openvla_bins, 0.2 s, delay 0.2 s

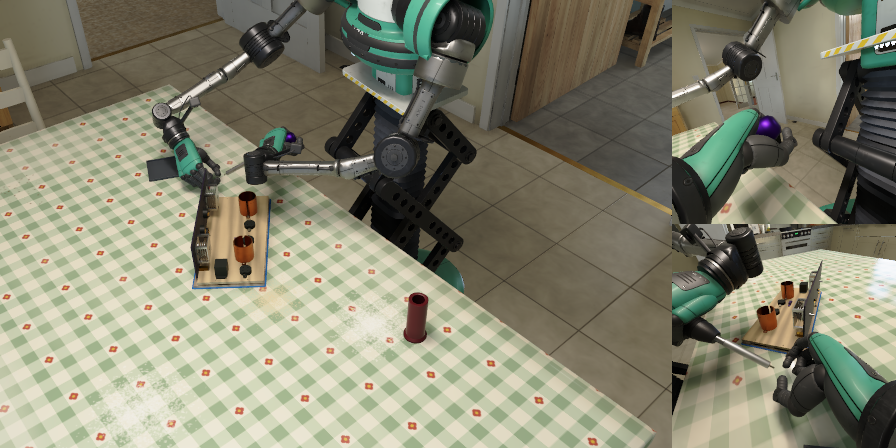R -301 -115 1789, 67 55 50, 6 63 -77, 5, tips 18 33 107, 19 61 108, 7 44 74, -10 41 65, -21 39 59. L -99 -190 1781, 48 21 85, 19 92 -33, 0, tips 35 -64 102, 20 -37 69, 6 -36 69, -9 -31 64, -22 -30 62. Base. Camera 1069, -1 -77 -63

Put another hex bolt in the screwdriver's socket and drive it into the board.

129 116 113 132 130 134 13 128 128 128 128 128 128 128 128 128 128 128 128 128 128 128 119 131 96 142 125 99 0 128 128 128 128 128 128 128 128 128 128 128 128 128 128 128 128 128 128
